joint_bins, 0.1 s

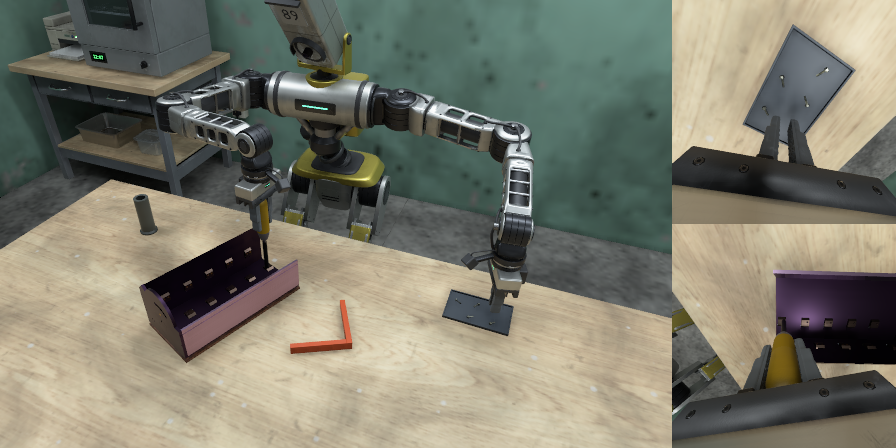R joints 96 14 -88 87 -85 93 -7, 443 -6 162, 0 0 -100, 98 -17 0, 31. L joints 76 80 -88 76 -89 78 -80, 401 548 38, 0 -1 -100, -97 -24 0, 13. Torso joints 328. Base. Camera 1281 473 824, -77 -27 -58, -33 94 1

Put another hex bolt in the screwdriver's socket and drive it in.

128 128 128 128 128 128 128 0 128 128 128 128 128 128 130 29 128 128 128 128
